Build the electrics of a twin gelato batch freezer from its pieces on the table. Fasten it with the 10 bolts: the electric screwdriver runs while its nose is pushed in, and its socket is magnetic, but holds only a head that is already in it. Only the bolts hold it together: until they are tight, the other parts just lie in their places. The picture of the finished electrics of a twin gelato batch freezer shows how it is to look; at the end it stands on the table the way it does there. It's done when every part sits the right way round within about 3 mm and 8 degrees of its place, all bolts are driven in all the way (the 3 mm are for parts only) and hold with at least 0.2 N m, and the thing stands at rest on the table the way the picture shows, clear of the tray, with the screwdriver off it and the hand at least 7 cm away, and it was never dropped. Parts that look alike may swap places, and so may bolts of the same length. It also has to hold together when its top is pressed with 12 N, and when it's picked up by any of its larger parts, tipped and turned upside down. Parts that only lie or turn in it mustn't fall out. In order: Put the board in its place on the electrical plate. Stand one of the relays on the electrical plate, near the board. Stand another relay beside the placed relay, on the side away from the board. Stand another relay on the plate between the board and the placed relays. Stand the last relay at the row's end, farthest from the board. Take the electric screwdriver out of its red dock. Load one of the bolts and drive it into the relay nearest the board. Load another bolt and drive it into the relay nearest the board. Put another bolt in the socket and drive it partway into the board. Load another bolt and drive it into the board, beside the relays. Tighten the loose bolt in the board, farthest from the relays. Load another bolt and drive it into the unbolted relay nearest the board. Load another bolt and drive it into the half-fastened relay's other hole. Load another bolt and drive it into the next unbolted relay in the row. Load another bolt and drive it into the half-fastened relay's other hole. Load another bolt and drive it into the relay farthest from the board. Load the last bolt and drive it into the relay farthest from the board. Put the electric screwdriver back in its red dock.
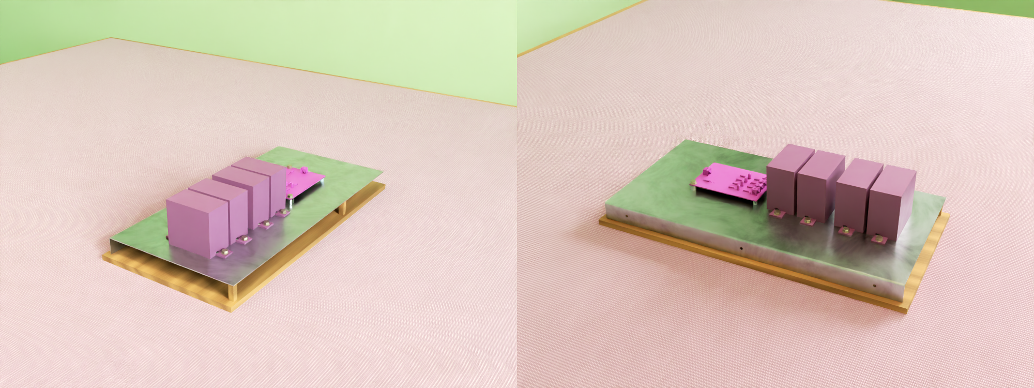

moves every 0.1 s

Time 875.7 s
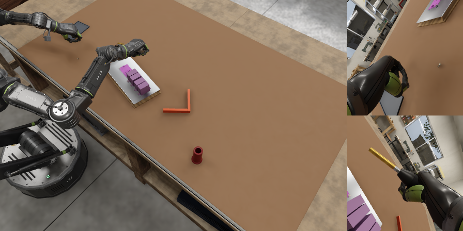C557 R456729478548586517540462583000t535563603i520536570m505535570r491531564l478531561e393705381 L352767546510598518405514473000t517459606i519450607m507455563r490457556l478458551e250732553

L487500535492482497500
L488500535493482498500
L488500536493483499500e492497503
L487501536493483499500
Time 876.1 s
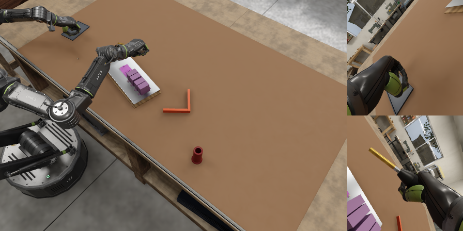C557 R456729478548586517540462583000t535563603i520536570m505535570r491531564l478531561e393705381 L347768560509599510414513451000t517459606i519450608m507455563r490457556l478458551e245733554

L487502536493483499500
Rm500508487 L487505533493483499500
L489507528494485499500
Ri501508487 L491508523495488499500
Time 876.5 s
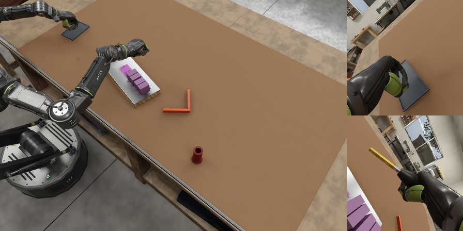C557 R456729478548586517540462583000t535563603i520536570m506535569r491531564l478531561e393705381 L342770576509600500431507428000t517459606i519450608m507455563r490457556l478458551e243733554

L494508515497492500500
L496508508499496500500
L499506503
L499504501
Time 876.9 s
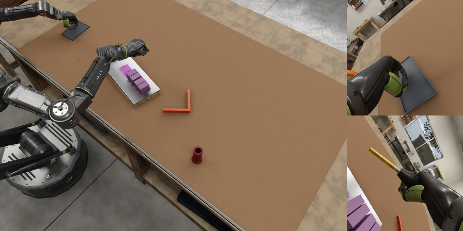C557 R456729478548586517540462583000t535563603i520536570m506535569r491531564l478531561e393705381 L340774580510600498437505423000t517459606i519450608m507455563r490457556l478458551e243734553

Rm500508488 L499501499500500500500
hold
hold
Rr499510491 L499499500
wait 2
L499499500499500498500
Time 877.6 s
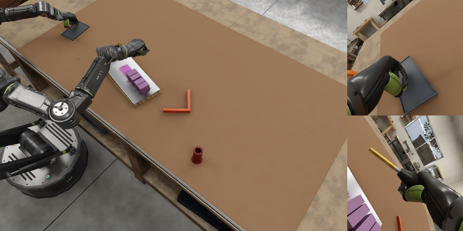C557 R456729478548586517540462583000t535563603i520536570m506535570r491531564l478531561e393705381 L340774580510600498437504422000t517459606i519450608m507455563r490457556l478458551e244734553

L499499501497500496500
L498499501494500493500
L497500501492500491500
L497501501490500488500
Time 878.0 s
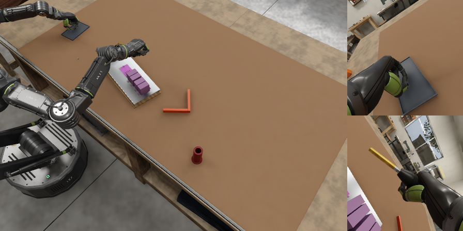C557 R456729478548586517540462583000t535563603i520536570m506535570r491531564l478531561e393705381 L341775580519598490437504422000t517459606i519450608m507455563r490457556l478458551e240736553

L498501501489500487500e485505498
L498501501489500487500
L498501501490500487500
L498501501491500488500
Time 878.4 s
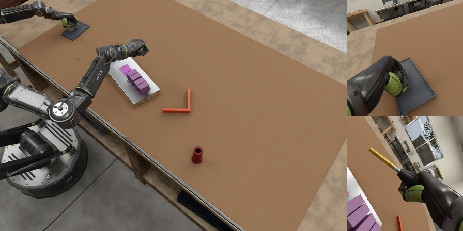C557 R456729478548586517540462583000t535563603i520536570m506535570r491531564l478531561e393705381 L341775580537590475438504422000t517459606i519450608m507455563r490457556l478458551e234738551

Rm499508488 L498501501492500490500
L498500500494500492500
L498499500496499495500
hold
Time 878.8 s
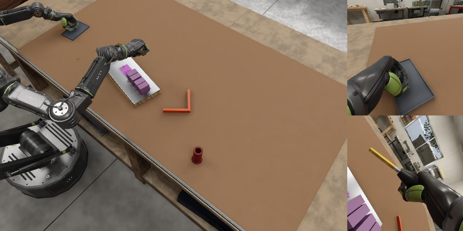C557 R456729478548586517540462583000t535563603i520536570m505535570r491531564l478531561e393705381 L341775580547582468439504421000t517459606i519450608m507455563r490457556l478458551e231741550

hold
Rm500508488r498510490 L499499500
hold
Ri500508486
Rr499510490 Lt501497498i501502498m500500502r500500502l501501501
Lt501500499i500498499m500503504r500502506l501502505
Lt500503500i499495500m499501509r500502505
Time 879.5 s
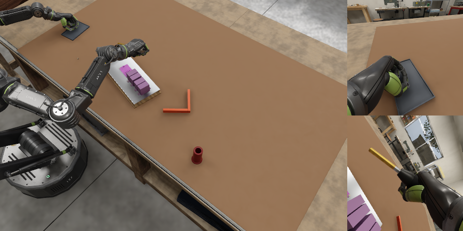C557 R456729478548586517540462583000t535563603i519536570m505535570r491531564l478531561e393705381 L341775580547582467439503421000t518459606i520449607m507456565r490458559l479459553e231741550

Rt499503498 Li499495501m499499508r500502507
Ri501507486 Ll500500502
Rt499504497 Lm500500502r500500504
Lm500500502l500500502
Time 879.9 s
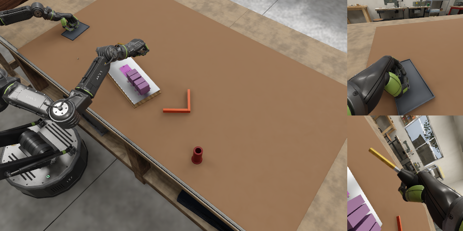C557 R456729478548586517540462583000t535563603i519536570m505535570r491531564l478531561e393705381 L341775580547582467439503421000t517462606i519444608m506456573r490460566l479460557e231741550

Rt499502499 L499498500t500501500i499499500
L499497500i500499500m500500501l500500502
L499495500t500504500i499497500l500501501
Ri502507486 L498493500i500497500
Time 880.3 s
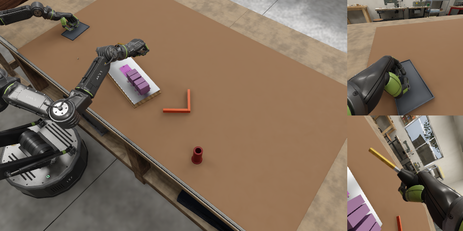C557 R456729478548586517540462583000t535563603i519536570m505535570r491531564l478531561e393705381 L341775580547582467439503421000t517464606i518442608m506456574r490460566l479460559e231740550

L498491500t500504500i499496500l500501501
L499492500
Rr499510490 L499494500i500499500
L499493499
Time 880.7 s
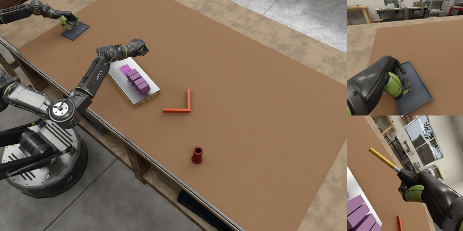C557 R456729478548586517540462583000t535563603i520536570m505535570r491531564l478531561e393705381 L341772580547582467439503421005t517467606i518438608m506456574r490460566l479461560e231739551

L499491500
L499493500
hold
hold
Ri501508487
hold
Rm500508489
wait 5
L498498500
hold
hold
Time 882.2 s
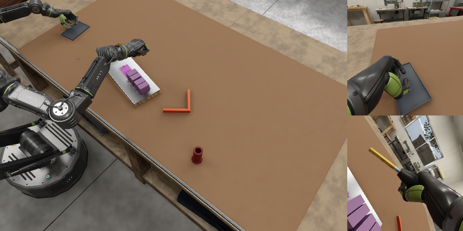C557 R456729478548586517540462583000t535563603i520536570m506535570r491531564l478531560e393705381 L341769580547582467439503421005t517467606i518439608m506456574r490460566l479461560e231739551

Rm500508488
hold
hold
hold
hold
hold
hold
hold
hold
Rl500509490
hold
Rm499508488
hold
Rl501509490
hold
Rm500508488
hold
Ri501508486
hold
Rr500510490l502509491
hold
hold
Rr499510490
hold
hold
hold
hold
hold
hold
Rr498510490
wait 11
L499499498500501500500
Rr499510490 L501497494501502500500
L503494487503503501500
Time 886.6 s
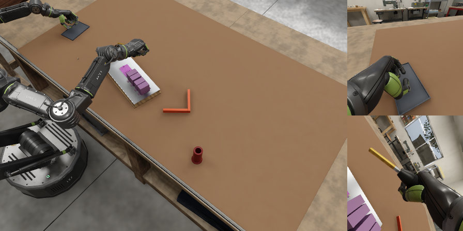C557 R456729478548586517540462583000t535563603i520536570m505535570r491531564l478531560e393705381 L342769578546583467438504422005t517467606i518439608m506456574r490460566l479461560e231739551

L506491476505505503500
Rl502510491 L509490466506507504500t501498500i500501499
L510492459507508505500t501497499i501504498m500500499r500500499l500500499e510497502
L510493455508509505500t501493497i501507497m500500497r500500497l501500497
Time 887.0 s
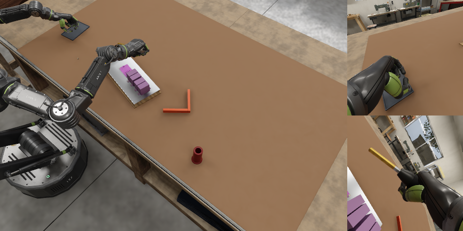C557 R456729478548586517540462583000t535563603i520536570m505535570r491531564l478531561e393705381 L345766566539587471431507428003t518466606i518440607m506456574r490460566l479461560e234738552

L510495454508511505500t501490495i502510495m500500497
Rm500508488l501509491 L510498453508511506500t501491496i501508496m500500497r500500497l501499497
L511499453508511506500i501505498m500500497r500500497l501500497
L511499452507511506500t499506503i498494504m500500502r500500502l500500502
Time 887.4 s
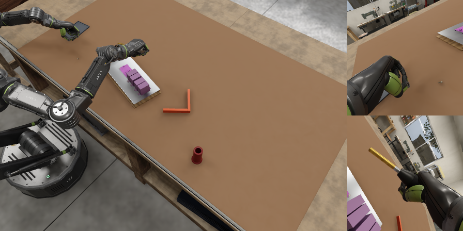C557 R456729478548586517540462583000t535563603i520536570m506535570r491531564l478531561e393705381 L350766543525594477418508443000t518459603i520447604m506456570r490460562l479461555e242738551

L511503454507511507500t499506503m500501504r500499503l500500502
L510508458506510506500i499495503r500499503l500500502
L507512467504508505500m500500502r500500502l500500502
L504514477503505503500
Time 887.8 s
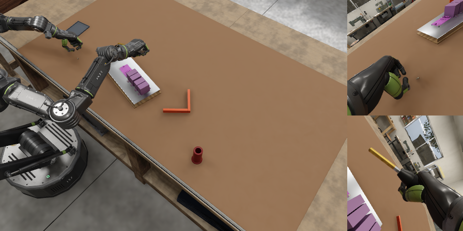C557 R456729478548586517540462583000t535563603i520536570m506535570r491531564l478531561e393705381 L354770527514597482411505455000t517464606i519442608m506457574r490459566l479461559e253740548

L501511487502503502500
L499507495e502500499
Rr500510491 L498503499
hold
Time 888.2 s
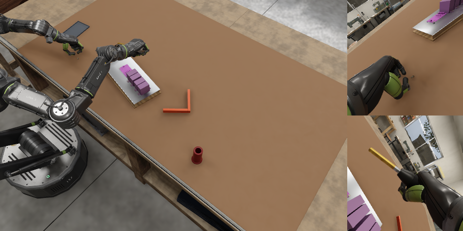C557 R456729478548586517540462583000t535563603i520536570m506535570r491531564l478531561e393705381 L355773525513598484410504456001t517465606i519441608m506457574r490460566l479461560e254741547

hold
Rr499510490
hold
hold
hold
hold
hold
Rl501509490
Rr498510490
hold
hold
hold
hold
hold
hold
Rr499510490
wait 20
Rm499508487
hold
hold
hold
hold
Rm500508488
hold
hold
hold
hold
hold
hold
hold
Rl501509491
hold
Rr500510490
hold
hold
hold
Rr499510490
hold
hold
L499499499
hold
Rr498510490 L499501498
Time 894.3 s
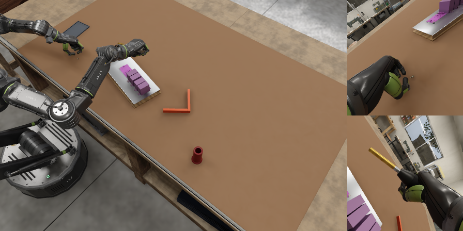C557 R456729478548586517540462583000t535563603i520536570m505535570r491531564l478531560e393705381 L355773525513598483410504456001t517465606i519441608m506457574r490460566l479461560e254741547

L500502498500499500500
L500502497
L500502497500499499500
L500503496500499499500
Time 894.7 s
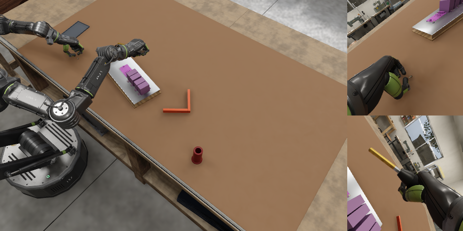C557 R456729478548586517540462583000t535563603i520536570m505535570r491531564l478531560e393705381 L355774524513598483411504455001t517465606i519441608m506457574r490460566l479461560e255742546

L500503496500499500500
L500503497
L500503498500499500500
L500502498
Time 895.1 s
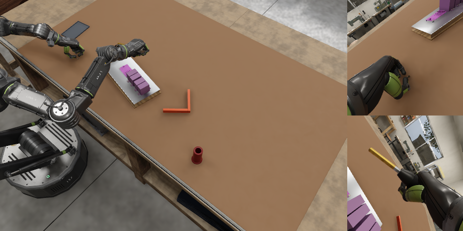C557 R456729478548586517540462583000t535563603i520536570m505535570r491531564l478531560e393705381 L356776522513598484411504454001t517465606i519441608m506457574r490460566l479461560e256743545

Rr499510490 L500502498
L499502499
L499502500
L499502500
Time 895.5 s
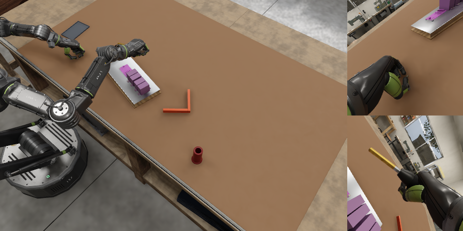C557 R456729478548586517540462583000t535563603i520536570m505535570r491531564l478531560e393705381 L356777522513598484412504454001t517465606i519441608m506457574r490460566l479461560e256744545

L499503500
L499503500
L499499500
hold
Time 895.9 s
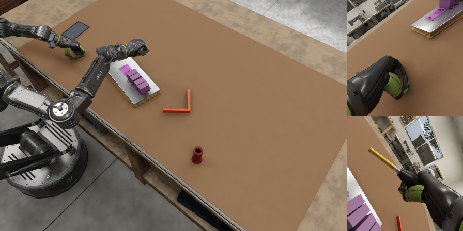C557 R456729478548586517540462583000t535563603i520536570m505535570r491531564l478531560e393705381 L356778522513598484411504454000t517465606i519441608m506457574r490460566l479461560e256744545

Lt500500501
L498499500
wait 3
L499500500
Rm500508489 L499502500
L499503500
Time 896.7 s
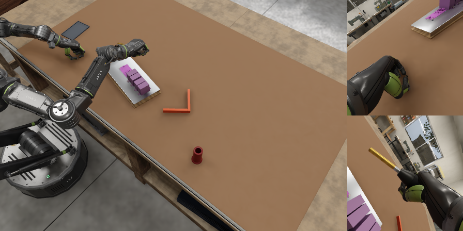C557 R456729478548586517540462583000t535563603i520536570m505535570r491531564l478531560e393705381 L356778522514598484412505454000t518464606i519441608m506457574r490460566l479461560e256744545

hold
Lt500501501
Rr500510490 Lt499497501i500505500
Lt500497501
Li501505500
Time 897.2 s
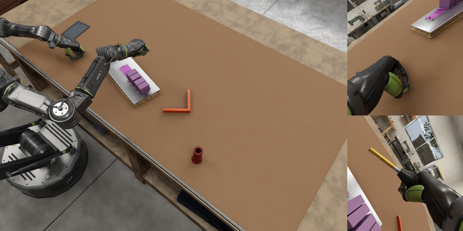C557 R456729478548586517540462583000t535563603i520536570m506535570r491531564l478531560e393705381 L356778522514598484411504454000t518462606i519445608m506457574r490460566l479461560e256744545

Lt500498501i501504500
Rl501509490
Rm500508488r499510490 Lt500497501
Lt500501500i500502499
